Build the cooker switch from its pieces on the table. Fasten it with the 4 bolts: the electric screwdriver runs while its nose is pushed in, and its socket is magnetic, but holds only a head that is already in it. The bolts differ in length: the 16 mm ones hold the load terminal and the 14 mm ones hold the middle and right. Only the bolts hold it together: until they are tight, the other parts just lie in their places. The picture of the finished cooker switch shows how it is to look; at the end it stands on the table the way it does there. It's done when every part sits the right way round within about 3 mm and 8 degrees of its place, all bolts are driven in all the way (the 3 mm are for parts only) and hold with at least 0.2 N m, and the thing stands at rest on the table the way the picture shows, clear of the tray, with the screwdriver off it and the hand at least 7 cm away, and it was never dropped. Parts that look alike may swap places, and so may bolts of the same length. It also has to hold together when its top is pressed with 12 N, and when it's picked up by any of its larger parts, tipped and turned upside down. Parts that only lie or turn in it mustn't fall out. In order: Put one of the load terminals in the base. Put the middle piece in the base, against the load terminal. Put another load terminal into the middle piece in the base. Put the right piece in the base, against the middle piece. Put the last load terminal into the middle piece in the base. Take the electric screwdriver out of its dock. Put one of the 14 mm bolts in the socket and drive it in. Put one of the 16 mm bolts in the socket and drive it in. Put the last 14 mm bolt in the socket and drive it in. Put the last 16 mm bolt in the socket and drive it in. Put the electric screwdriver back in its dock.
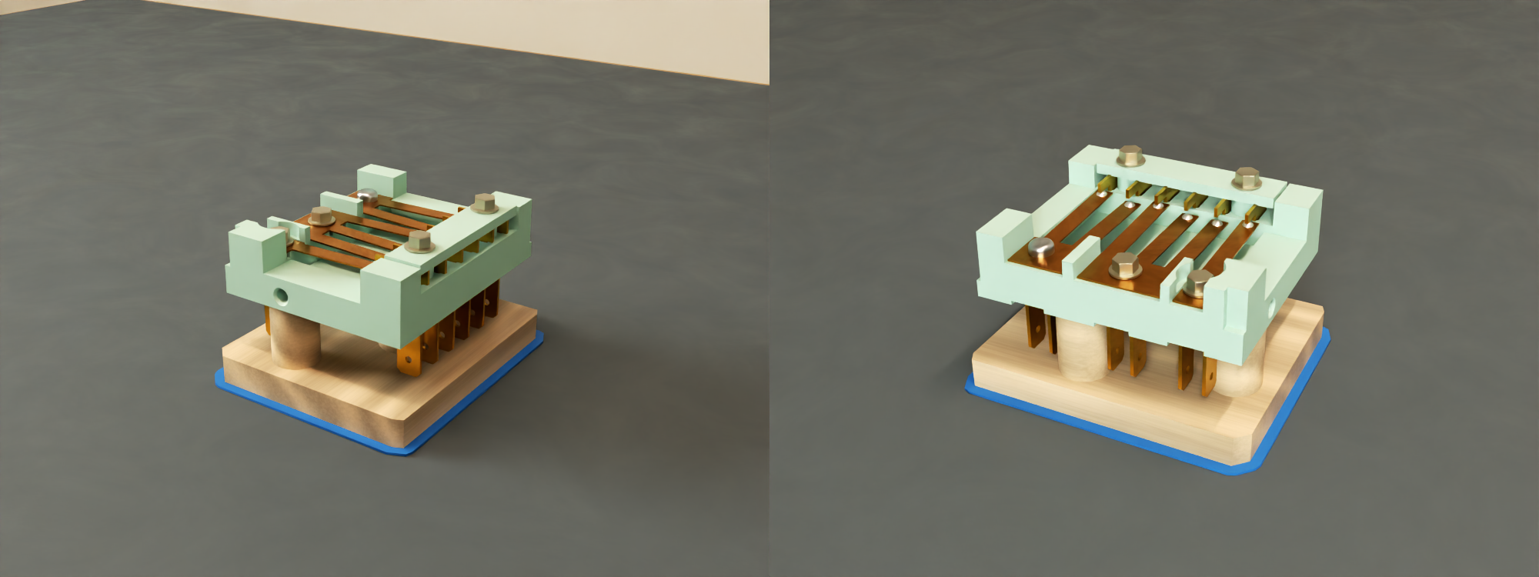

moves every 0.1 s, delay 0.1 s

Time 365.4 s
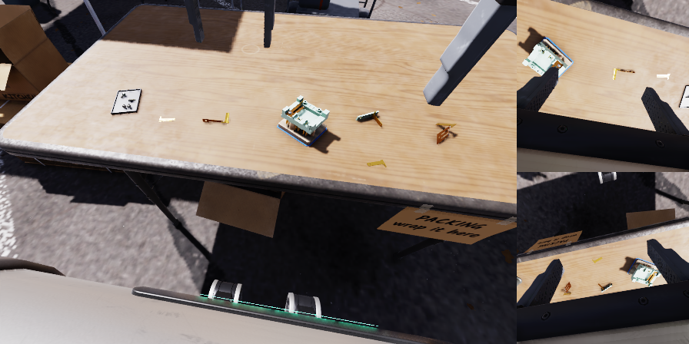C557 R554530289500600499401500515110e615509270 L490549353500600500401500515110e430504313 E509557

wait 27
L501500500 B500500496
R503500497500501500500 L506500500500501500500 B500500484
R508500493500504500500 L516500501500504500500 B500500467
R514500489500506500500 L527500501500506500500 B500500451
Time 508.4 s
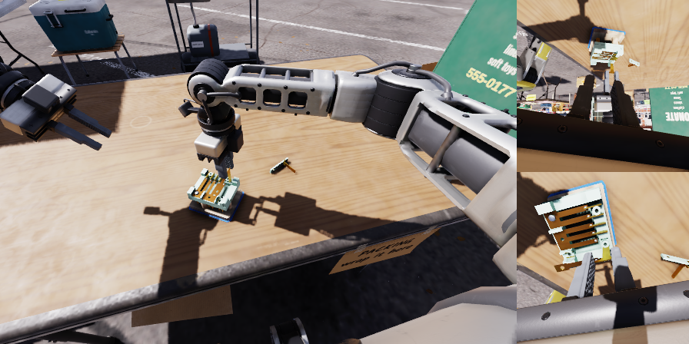C549 R482598337501600499534501594023e551543321 L423574336573568493526482595023e391533269 E485549

R500509500
R500514500
R500516500
R500514500
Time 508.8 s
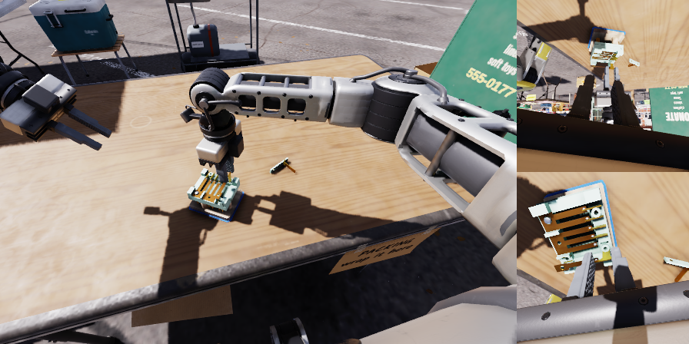C549 R482603337501600499535501594023e551545321 L423574336573568493526482595023e391533269 E485549

R500510500
R500505500
hold
hold
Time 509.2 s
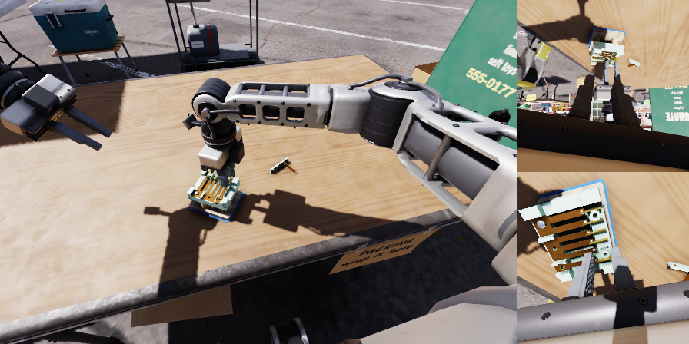C549 R482606337501600499535501594023e551547320 L423574336573568493526482595023e391533269 E485549

R500500500
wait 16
R500501500
R500502500
R500502500
R500502500
R500502500
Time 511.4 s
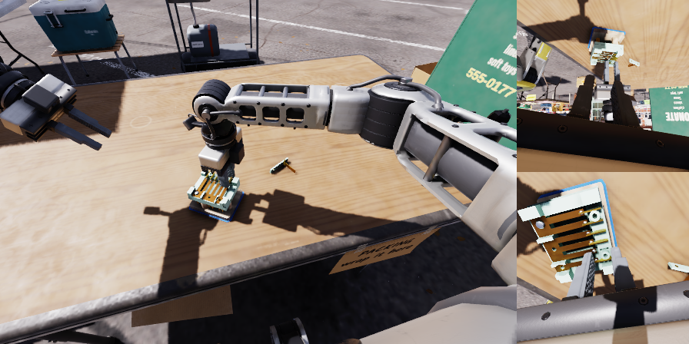C549 R482607337501600499535501594023e551547320 L423574336573568493526482595023e391533269 E485549

hold
hold
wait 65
R500500500500500500515
R500500500500500500508
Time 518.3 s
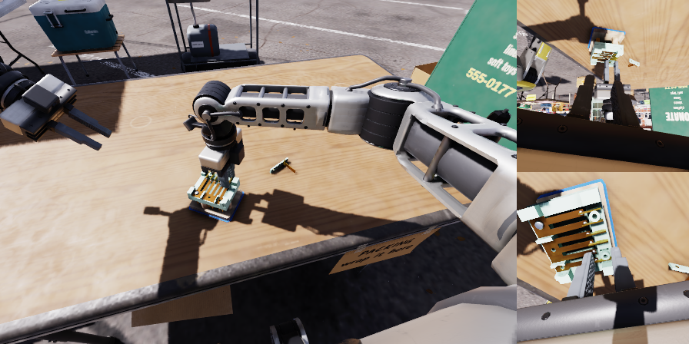C549 R482607337501600499535501594023e551547320 L423574336573568493526482595023e391533269 E485549

hold
hold
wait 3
R499497500
R499493500
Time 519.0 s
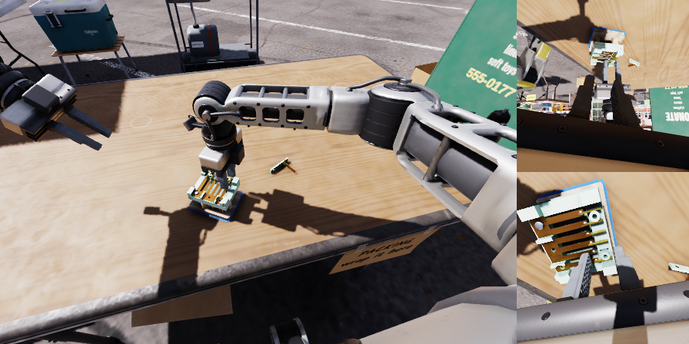C549 R482607337501600499535501594031e551547320 L423574336573568493526482595023e391533269 E485549

R500485501
R503480502500501500494
R510480505500503500500
R519485509500506500494
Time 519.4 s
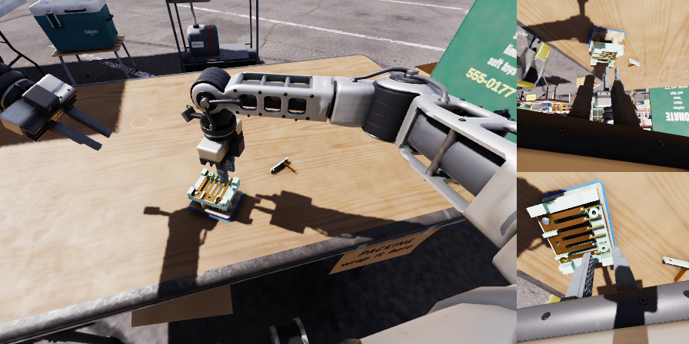C549 R483601338500600499535501594025e551545321 L423574336573568493526482595023e391533269 E485549

R531494515500509500500
R539503519500512500495
R543509523500514501500
R543511526501514501500
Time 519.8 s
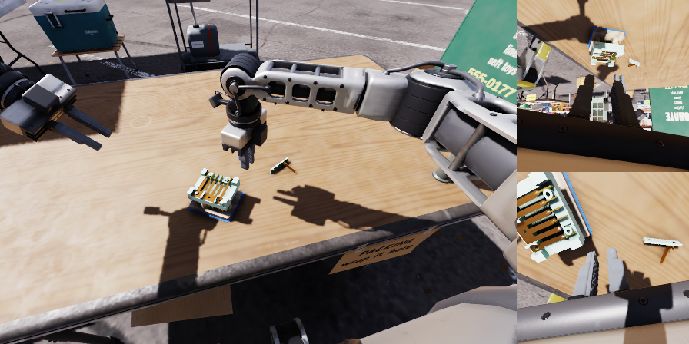C549 R496599345500600499549501587014e562543321 L423574336573568493526482595023e391533269 E485549

R544511526501514500500
R543512524500514500500
R540513521500513500500
R535514518500511500500
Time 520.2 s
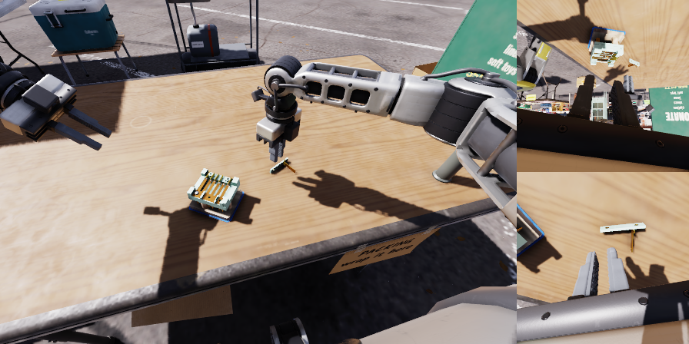C549 R515604356499600500566501575014e575544318 L423574336573568493526482595023e391533269 E485549

R526516512500507500500
R516518508500504500500
R507515504
R502510501501501500500
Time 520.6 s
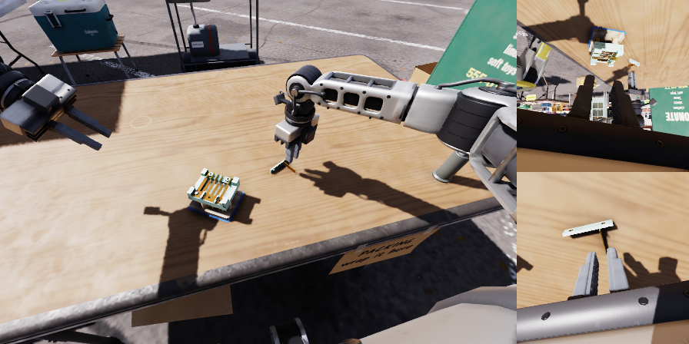C549 R525611361499600500573501568014e580546315 L423574336573568493526482595023e391533269 E485549

R500505500
hold
hold
hold
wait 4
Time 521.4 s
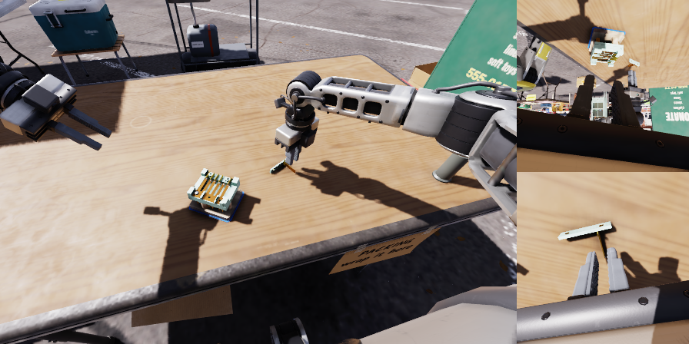C549 R525613361499600501574500568014e580547315 L423574336573568493526482595023e391533269 E485549

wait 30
R500502500
R501507499499500499500
R502513498
R501517498
R501517498
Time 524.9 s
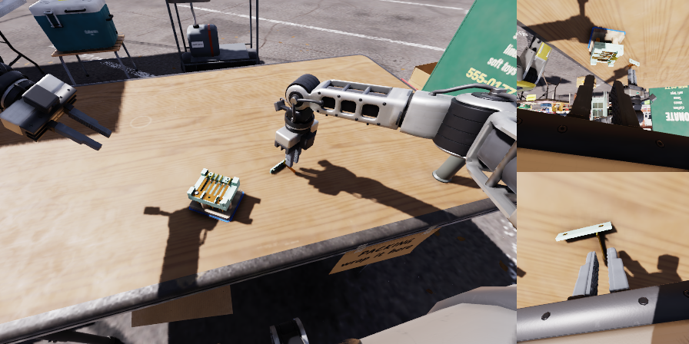C549 R525616360500600500574500568014e579549315 L423574336573568493526482595023e391533269 E485549

R501512498
R500506499
hold
R500501500
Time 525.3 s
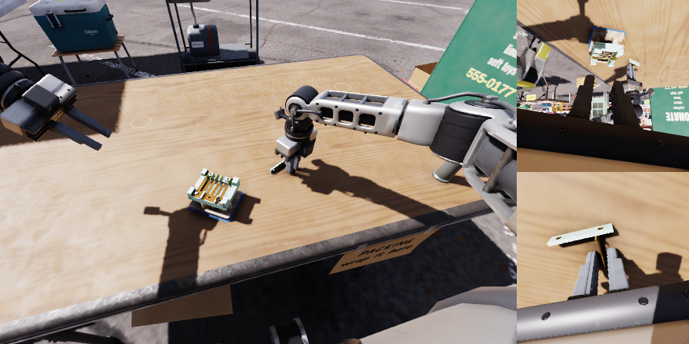C549 R526621360500600500574500568014e579551314 L423574336573568493526482595023e391533269 E485549

R500500500500500499497
R500500500
R499500500500500500497
hold
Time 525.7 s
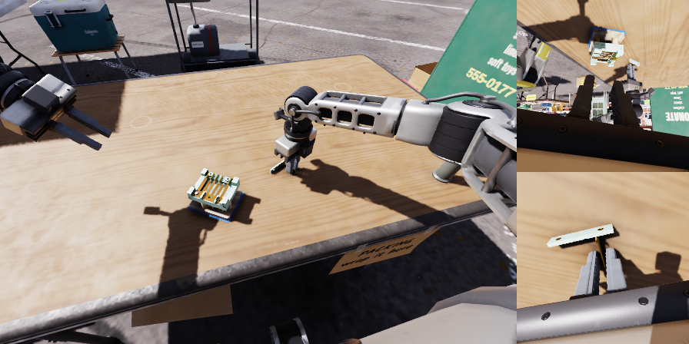C549 R526621360500600500574500568011e579551315 L423574336573568493526482595023e391533269 E485549

R500500500500500500497
hold
hold
hold
hold
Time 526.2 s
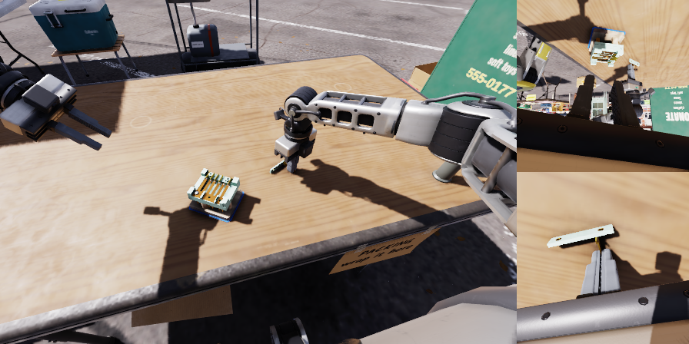C549 R525621360500600500574500568000e579551314 L423574336573568493526482595023e391533269 E485549

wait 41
R500499500 L502500501501501500500
R500495500 L506500501503503500500
R500489500 L514501502506506500504
R499482500500500501500 L525502504511512500500
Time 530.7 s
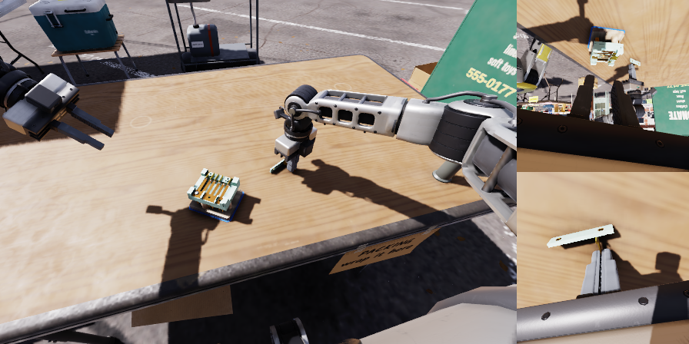C549 R526620360500600500574500568000e579551315 L424574337573568493529479594026e391533269 E485549

R497476500502498503500 L536502507516517499500
R493471497505495508500 L544503509519521499500
R488469493509491512500e526487491 L547504509521523499500
R482469490514487517500 L548504509522524498500
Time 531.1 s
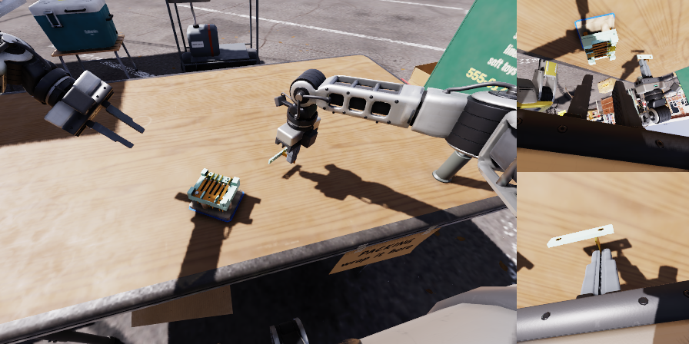C549 R523609359492600505570502572000e583547314 L441575340571569490551458575027e395535272 E485549

R477471489518485520500 L547504509522524498500
R475472488520485520500 L548504509521524498500
R476472488521485519500 L549502509521524498500
R480474490520487517500 L549502509521524497500
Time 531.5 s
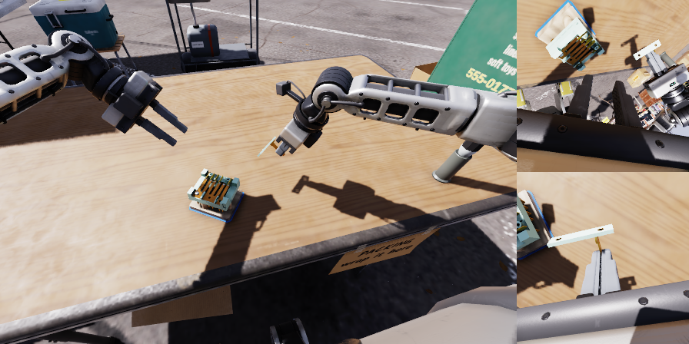C549 R514597354462589526552497585000e596545307 L461577344569571486570438535027e404537280 E485549

R485479492517490514500 L548501509521524497500
R489486495512493509500 L548502508521524497500
R493492497507496505500 L546503508520523497500
R497497499 L543502508517521497500
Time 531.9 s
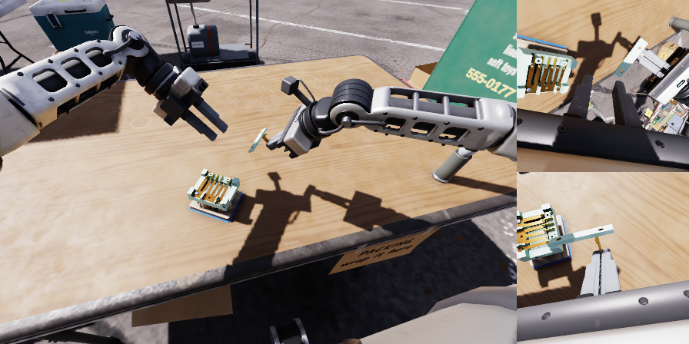C549 R508589351444573538542485590000e604545301 L482578347567573484572431488027e418538287 E485549

R500499500500500501500 L535500507514517497500
L524499505510512498500
L512500503505506499500
L505500501502502499500
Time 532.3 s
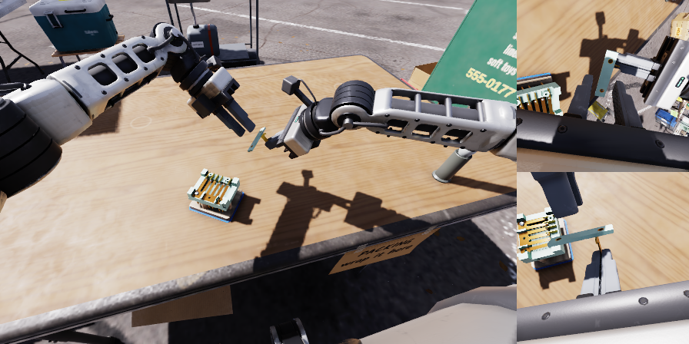C549 R507588351442572539542485590000e604545300 L495578350566573482563434460027e433537292 E485549

hold
L500500500500500500500
hold
L500500500
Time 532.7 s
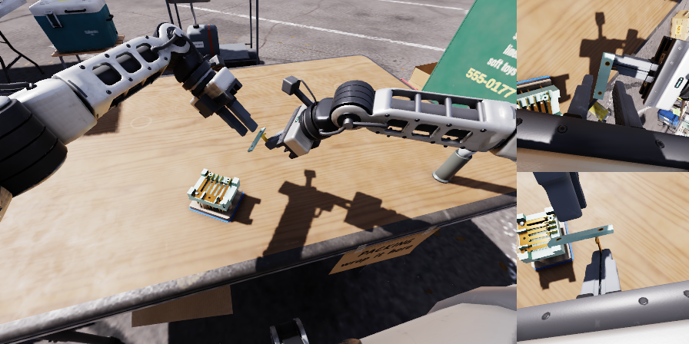C549 R507588350442572539542485590000e604545300 L496578350566573482563434459027e435537292 E485549

hold
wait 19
L502502500
L504504499
L507507498
